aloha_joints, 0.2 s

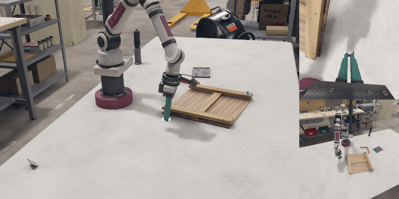R joints 29 36 110 -19 46 140, 302 -187 816, -13 -1 -99, 8 -100 0, 7. Camera 624 -1317 1419, -30 86 -41, 95 31 -4
[0.504, 0.633, 1.924, -0.328, 0.810, 2.440, 0.08]

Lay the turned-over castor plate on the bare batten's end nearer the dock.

[0.432, 0.538, 1.996, -0.361, 0.837, 2.323, 0.00]
